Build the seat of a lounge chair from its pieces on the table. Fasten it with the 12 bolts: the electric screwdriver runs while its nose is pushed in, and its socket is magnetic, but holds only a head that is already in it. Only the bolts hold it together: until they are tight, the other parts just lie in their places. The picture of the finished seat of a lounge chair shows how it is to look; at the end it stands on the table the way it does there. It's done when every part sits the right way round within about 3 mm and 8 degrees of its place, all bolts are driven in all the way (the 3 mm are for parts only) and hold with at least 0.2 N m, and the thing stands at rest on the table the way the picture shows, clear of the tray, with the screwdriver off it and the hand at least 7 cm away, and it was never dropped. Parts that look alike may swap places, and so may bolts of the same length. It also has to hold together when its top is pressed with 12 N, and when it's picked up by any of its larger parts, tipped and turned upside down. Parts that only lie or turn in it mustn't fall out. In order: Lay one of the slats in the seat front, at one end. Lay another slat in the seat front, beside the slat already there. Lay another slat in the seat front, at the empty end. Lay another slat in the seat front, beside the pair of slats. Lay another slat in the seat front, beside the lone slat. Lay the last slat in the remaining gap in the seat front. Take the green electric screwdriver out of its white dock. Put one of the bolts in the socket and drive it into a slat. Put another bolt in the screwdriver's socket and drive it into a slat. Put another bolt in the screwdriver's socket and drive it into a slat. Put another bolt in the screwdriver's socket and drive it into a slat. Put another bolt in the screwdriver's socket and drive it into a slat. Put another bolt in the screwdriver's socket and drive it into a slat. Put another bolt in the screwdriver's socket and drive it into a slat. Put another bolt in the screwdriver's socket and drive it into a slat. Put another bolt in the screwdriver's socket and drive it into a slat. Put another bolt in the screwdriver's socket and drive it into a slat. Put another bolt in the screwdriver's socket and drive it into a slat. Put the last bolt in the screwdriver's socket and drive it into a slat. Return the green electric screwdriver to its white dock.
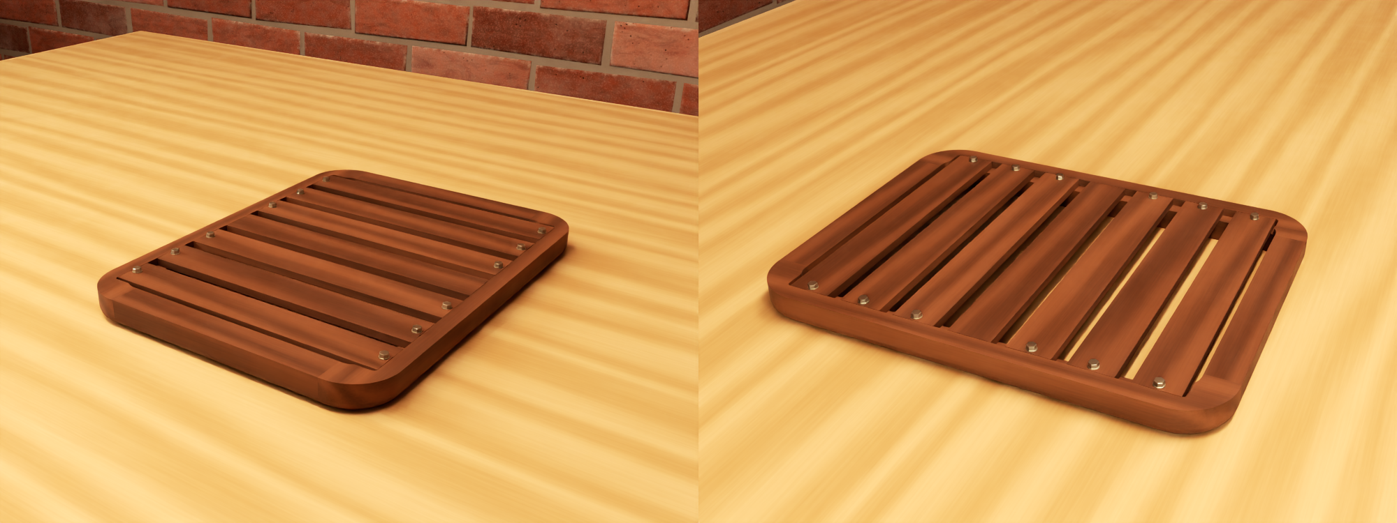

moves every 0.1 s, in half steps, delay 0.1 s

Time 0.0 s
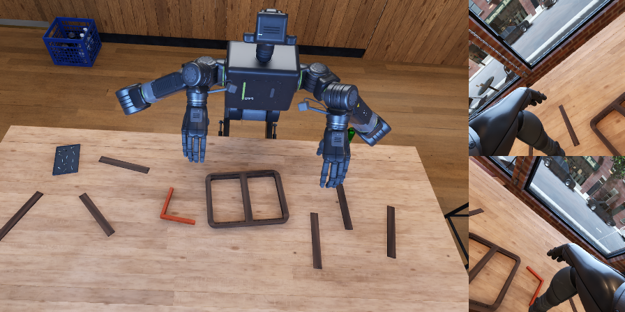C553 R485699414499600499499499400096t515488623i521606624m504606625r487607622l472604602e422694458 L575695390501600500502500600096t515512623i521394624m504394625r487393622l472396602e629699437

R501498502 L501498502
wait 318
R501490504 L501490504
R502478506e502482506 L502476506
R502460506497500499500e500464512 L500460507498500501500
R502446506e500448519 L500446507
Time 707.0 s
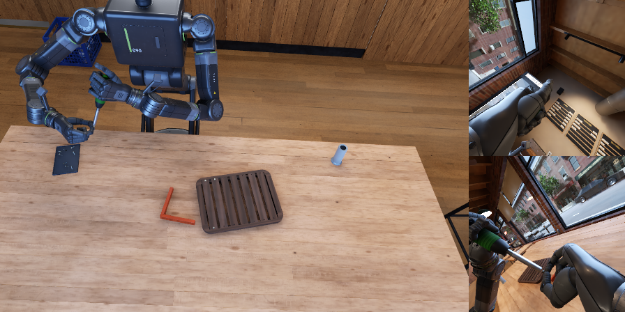C553 R387717444595525520525483405000t518541606i519554607m507545563r490543556l478542551e301721524 L393667463420467549530550582000t566406579i522462573m505466570r489471564l472460573e486743497

R503492505503496501500
R505492504503492501500
R503492501504488502500 Li500499494
R503494501505484504500
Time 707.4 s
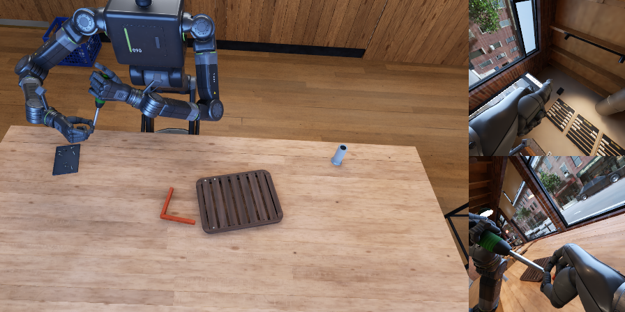C553 R387716444593525525530485406000t518541606i519554607m507545563r490543556l478542551e302721522 L393667463420467549530550581000t566406579i522462573m505466570r489471564l472460573e486743497

R503494498508482504500
R504494499508482504500
R506494498508482504500
R506496501506484506500
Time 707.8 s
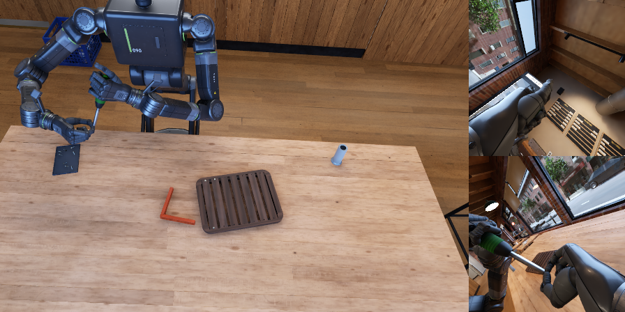C553 R387715444590526536540490409000t518541606i519554607m507545563r490543556l478542551e303720517 L393667463419467549530550581000t566406579i521462573m505466570r489471564l472460573e486743497

R505496504502492503500
R503496508497504499500
R500496507495514496500
R499496506493516497500
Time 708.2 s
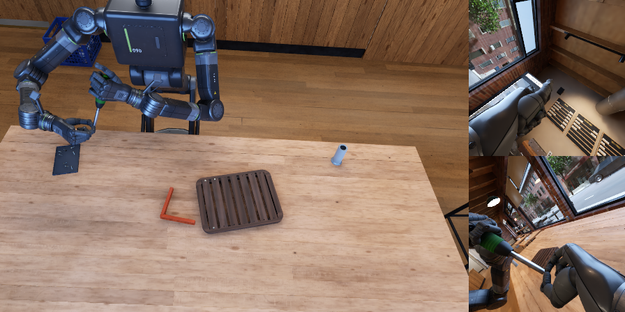C553 R387715444588526539542492410000t518541606i519554607m507545563r490543556l478542551e304720515 L393667463419467549530550581000t566406579i521462573m505466570r489472564l472460573e487743497

R498498501494512499500
R499504498 Lm500497493
R498514497500498500500
R495520496503494501500
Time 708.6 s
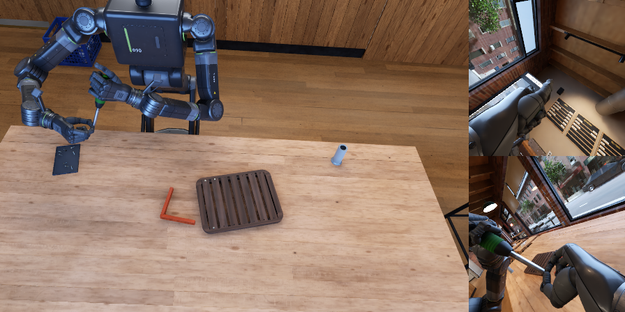C553 R387716444591526533537489408000t519541606i519554607m507545563r490543556l478542551e303721518 L393667463420467549530550582000t565406579i521462573m505466570r489472564l472460573e486743497

R492522496503494501500
R491520497
R494512499t500505497i501496498
hold
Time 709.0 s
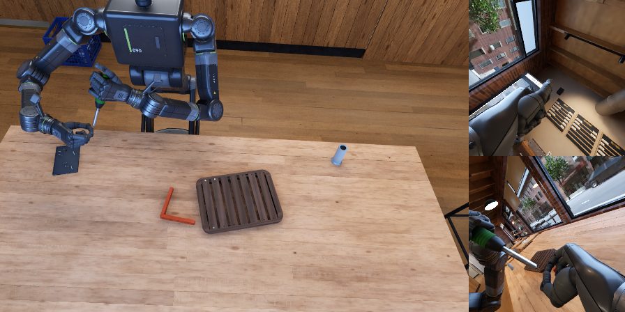C553 R385720443590526535539490408000t519542606i520552606m507545563r490543556l478542551e305722518 L393667463420467549530550582000t565406579i521462573m505466570r489472564l472460573e486743497

R504494502
Ri500496498
hold
hold
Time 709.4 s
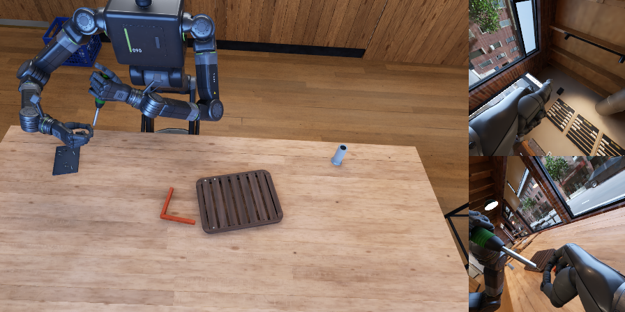C553 R385720443590526535539490408000t518542606i519552606m507545563r490543556l478542551e305722518 L393667463420467549530550582000t565406579i521462573m505466570r489472564l472460573e486743497

hold
hold
hold
hold
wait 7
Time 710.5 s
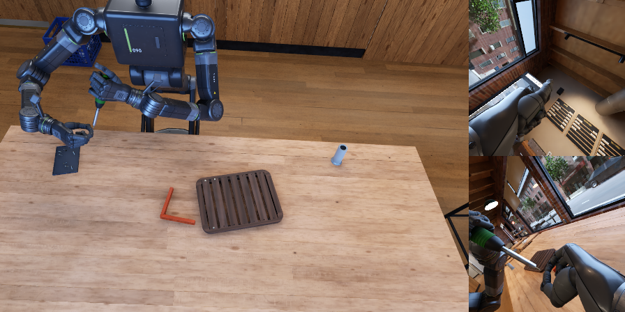C553 R385720443590526535539490408000t518542606i519552606m507545563r490543556l478542551e305722518 L393667463420467549530550582000t565406579i521462573m505466570r489472564l472460573e486743497

hold
hold
hold
hold
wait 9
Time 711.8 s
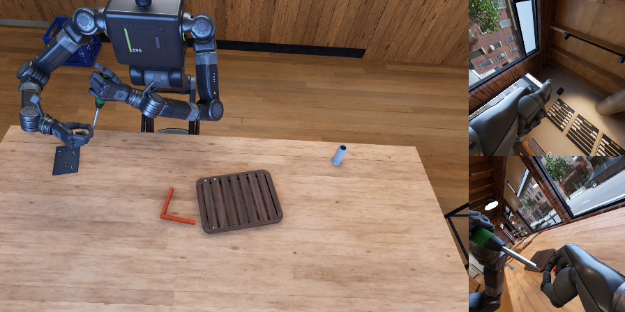C553 R385720443590526535539490408000t518542606i519552606m507545563r490543556l478542551e305722518 L393667463420467549530550582000t565406579i521462573m505466570r489472564l472460573e486743497

hold
hold
hold
hold
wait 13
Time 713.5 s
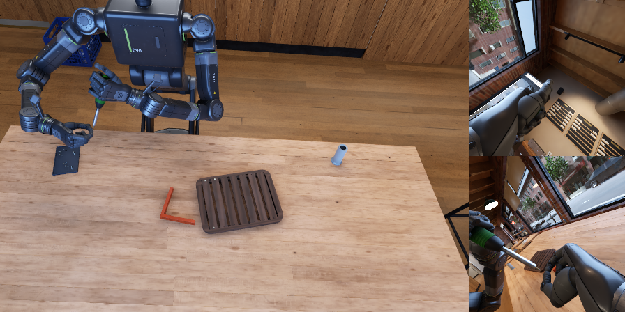C553 R385720443590526535539490408000t518542606i519552606m507545563r490543556l478542551e305722518 L393667463420467549530550582000t565406579i521462573m505466570r489472564l472460573e486743497

hold
hold
hold
hold
hold
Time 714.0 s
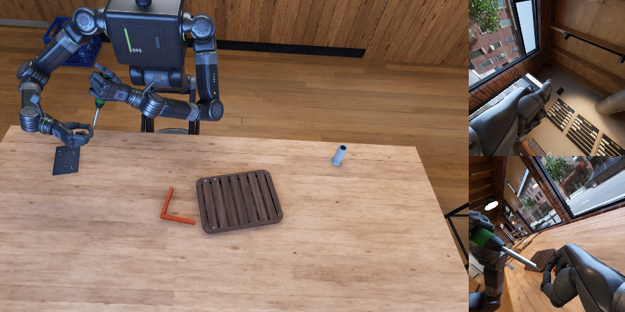C553 R385720443590526535539490408000t518542606i519552606m507545563r490543556l478542551e305722518 L393667463420467549530550582000t565406579i521462573m505466570r489472564l472460573e486743497

hold
hold
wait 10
R499498503
R492502503
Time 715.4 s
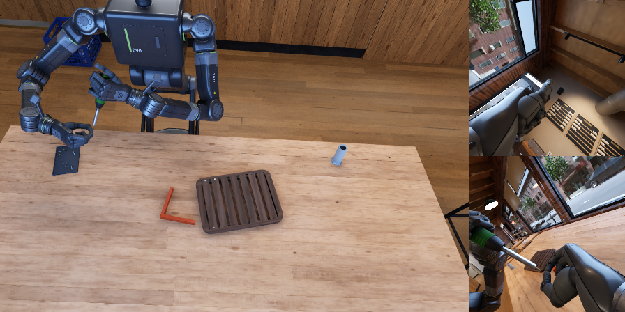C553 R385720443590526536539490408000t518542606i519552606m507545563r490543556l478542551e305722518 L393667463420467549530550582000t565406579i521462573m505466570r489472564l472460573e486743497

R481506500 L504498502
R460502497 L517502489502494499500
R445496496 L536510474503486498500
R450502497492492505500t500502498i500499499m500500502r500499501l500499501 L557518456506478498500
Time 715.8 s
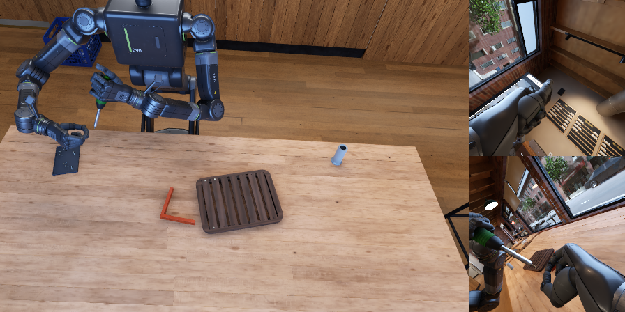C553 R378721443590526535539490408000t518542606i519552606m507545563r490543556l478542551e303721519 L396668460417467546527548583000t565406579i521462573m505466570r489472564l472460573e489744498

R467516498482482509500t499497500i499504501m500497504r500500504l501498503 L570524447506474498500
R475532495472470516500t499492501i499508501m500499509r500498505l501498507 L576528441508472497500
R471542493465464520500i499508501m500500506r500498508l500499504 L576530438508470497500
R470544494462462522500t500494501m500500503l500500502 L575528439509470496500
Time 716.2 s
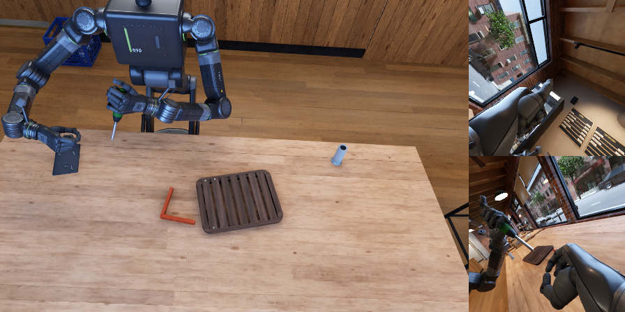C553 R370727442580541544555480419000t517536606i518559607m507543571r490541562l479539557e307721513 L409674447410466527511543590000t565406579i521462573m505466570r489472564l472460573e497745504

R470542494460462524500m499500502r500499503l500500502 L574526442509470496500
R471540495460462524500t500499500r500500502 L574526442509472496500e541496519
R469540496460462524500m500500502r500500501 L573528440508472497500
R467544498460460524500m500501502l500500501 L573526436508470497500
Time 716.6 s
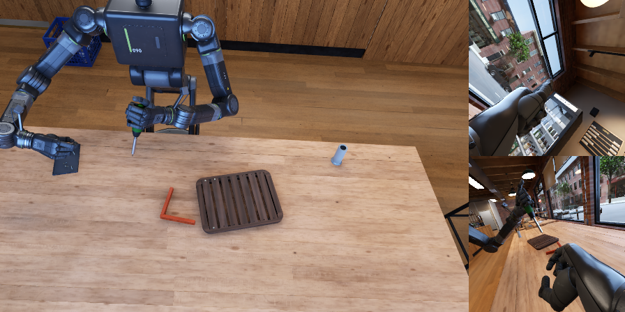C553 R363737441560564549577472443004t517533606i518561607m506543573r490540566l478539558e311719504 L423680434406467507494537593000t565406579i521462573m505466570r489472564l472460573e504745508

R469546496460460524500 L570522435509470496500
R469546496460460524500 L574520437509470496500
R469548496460460524500 L578524440509470496500
R468548499460462524500 L580524443509470496500
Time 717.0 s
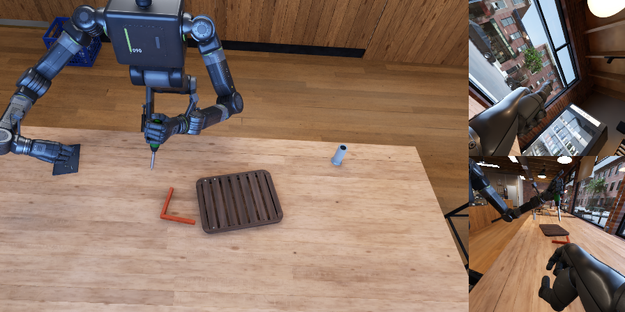C553 R355748439535584542593474473004t517533606i518561608m506544574r490540566l478539559e315716497 L437685420406469485476531592000t565406579i521462573m505466570r489472564l472460573e509744509

R467548500459462522500 L575524443509470496500
R467556500461462521500e496492498 L573524440509470496500
R469564501465464520500 L571526437509470496500
R479560501477478515500 L572530434509470496500
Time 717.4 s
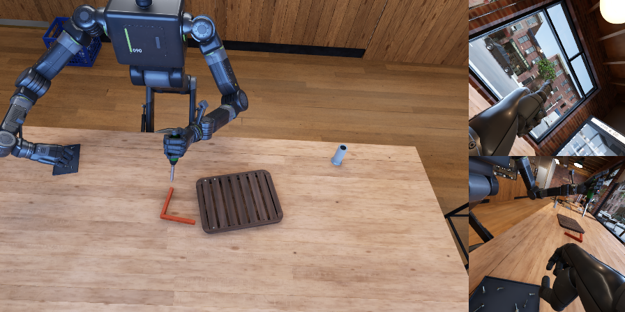C553 R348758438516595527599483500004t517533606i518561608m506544574r490540566l478539559e315715496 L450690408410472467460526588000t565406579i521462573m505466570r489472564l472460573e513742510

R492544503488490508500 L573530436509470496500
R498528504 L574530437509470496500
R502514503 L571526441509470496500e513480484
R502508503 L570526442509470496500
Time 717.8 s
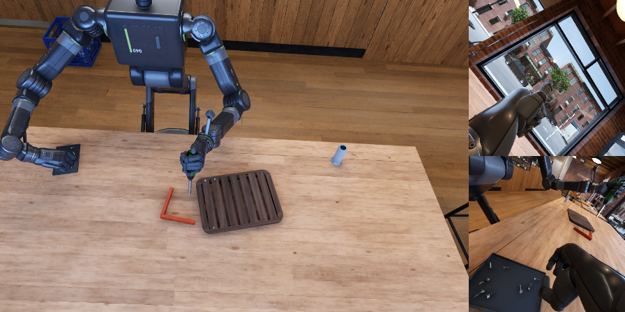C553 R346767438509597521599489508004t517533606i518561608m506544574r490540566l478539559e315717497 L466697392419478446442522578000t565405579i521462573m505466570r489472564l472460573e515739506

R502506503 L569526441511470498500
L568528439509470496500
L567528437509470496500
L566528440509470496500
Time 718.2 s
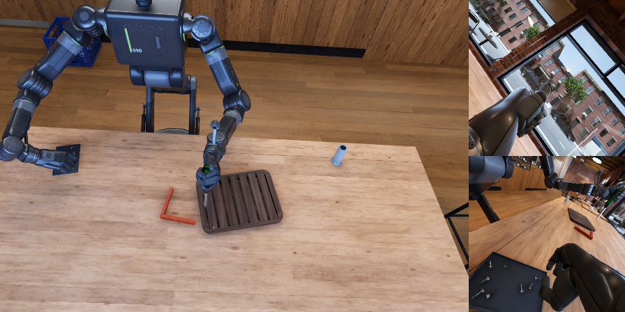C553 R346768438509597521599489508004t517533606i518561608m506544574r490540566l478539559e316717497 L478702381429482432430519568000t565405579i521462573m505466570r489472564l472460573e515737503

L568528443511470498500
L563538447509472496500
L558546450509474496500
L536550464508482497500
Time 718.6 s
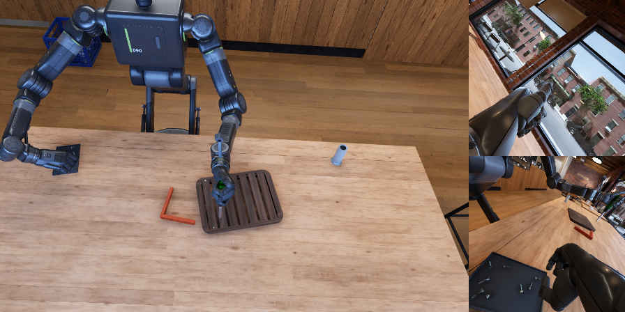C553 R346768438509597521599489508004t517533606i518561608m506544574r490540566l478539559e316717497 L493711367445489417417517553000t565405579i521462573m505466570r489472564l472460573e508735496

L517542482
L501532494
L500518500
L501508502
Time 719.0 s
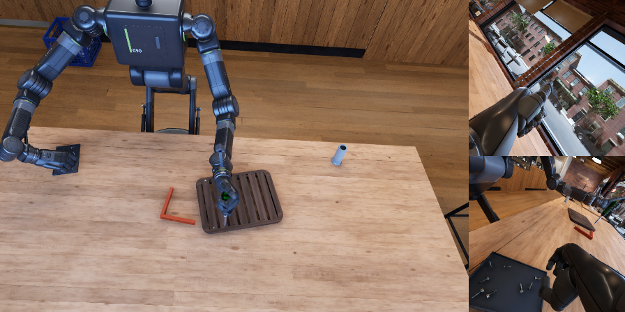C553 R346768438509597521599489508004t517533606i518561608m506544574r490540566l478539559e316717497 L495718364448490415415516550000t565405579i521462573m505466570r489472564l472460573e504736494

hold
L501502502
L500498500502500499500
hold
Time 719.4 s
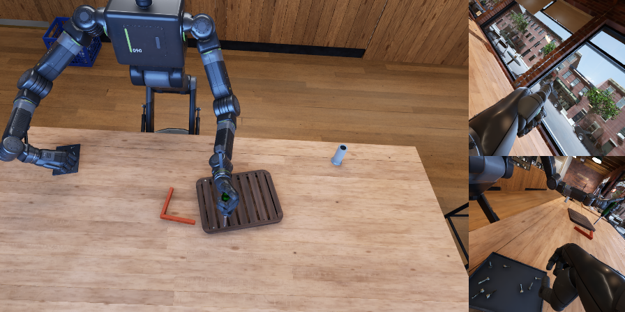C553 R346768438509597521599489508004t517533606i518561608m506544574r490540566l478539559e316717497 L495719364448490415415516550000t565405579i521462573m505466570r489472564l472460573e504736494

hold
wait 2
L501498502
hold
hold
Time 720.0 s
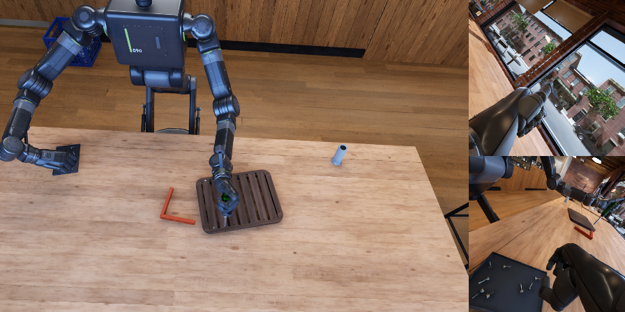C553 R346768438509597521599489508004t517533606i518561608m506544574r490540566l478539559e316717497 L495719364448490415415516550000t565405579i521462573m505466570r489472564l472460573e504736494

hold
hold
hold
hold
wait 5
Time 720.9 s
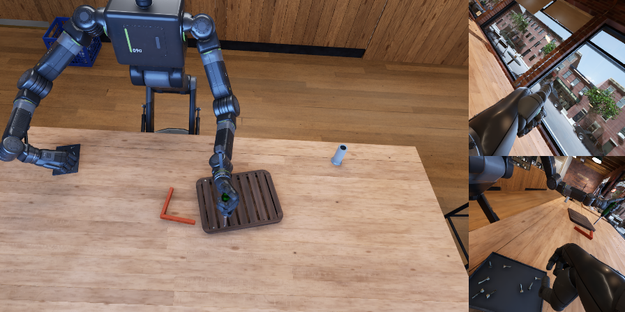C553 R346768438509597521599489508004t517533606i518561608m506544574r490540566l478539559e316717497 L495719364448490415415516550000t565405579i521462573m505466570r489472564l472460573e504736494

hold
hold
hold
hold
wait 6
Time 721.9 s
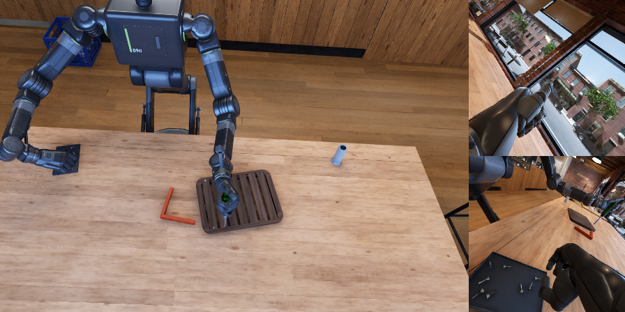C553 R346768438509597521599489508004t517533606i518561608m506544574r490540566l478539559e316717497 L495719364448490415415516550000t565405579i521462573m505466570r489472564l472460573e504736494

hold
hold
hold
hold
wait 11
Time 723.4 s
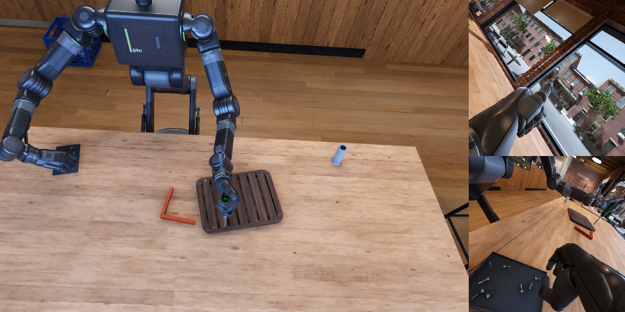C553 R346768438509597521599489508004t517533606i518561608m506544574r490540566l478539559e316717497 L495719364448490415415516550000t565405579i521462573m505466570r489472564l472460573e504736494

hold
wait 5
L498500504
L497502507
L497504507
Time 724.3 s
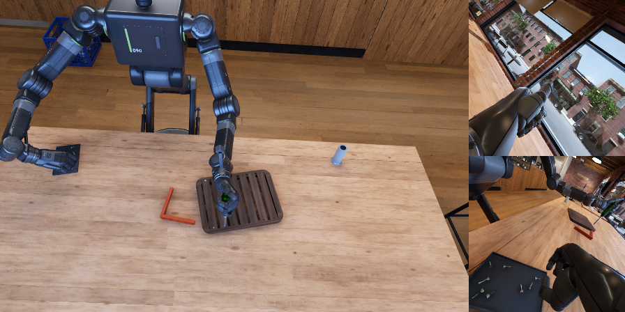C553 R346768438509597521599489508004t517533606i518561608m506544574r490540566l478539559e316717497 L495719365448490415415516550000t565405579i521462573m505466570r489472564l472460573e504736495

L499502503
hold
L500500500
L501502502
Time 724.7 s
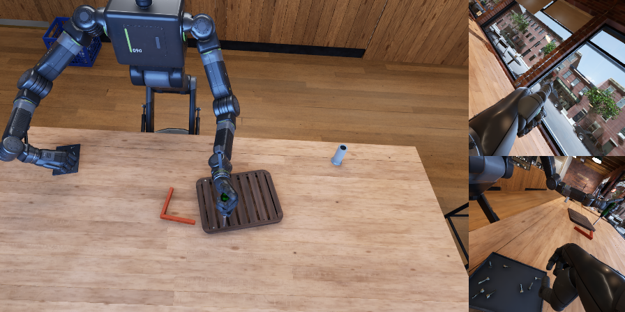C553 R346768438509597521599489508004t517533606i518561608m506544574r490540566l478539559e316717497 L494720365448490415415516550000t565405579i521462573m505466570r489472564l472460573e504736495

L501502502
L501500502502500499500
hold
hold
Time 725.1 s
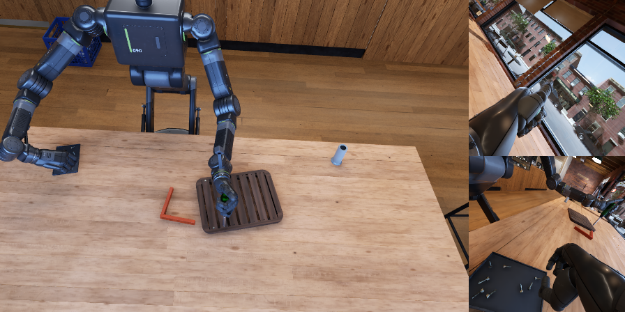C553 R346768438509597521599489508004t517533606i518561608m506544574r490540566l478539559e316717497 L494721365448490415415516550000t565405579i521462573m505466570r489472564l472460573e504736495

hold
hold
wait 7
L501504502
L501514502
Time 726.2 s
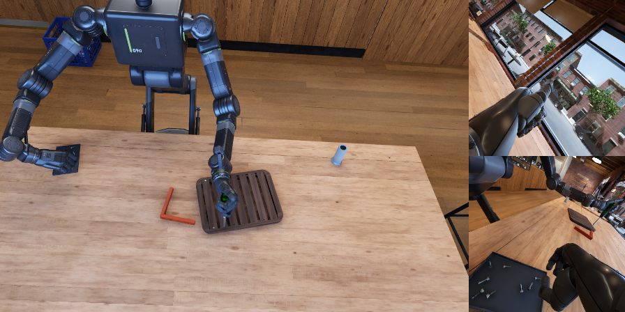C553 R346768438509597521599489508004t517533606i518561608m506544574r490540566l478539559e316717497 L494721365448491415415516550000t565405579i521462573m505466570r489472564l472460573e504736495

L501520502
L503520501
L501522502
L501520502
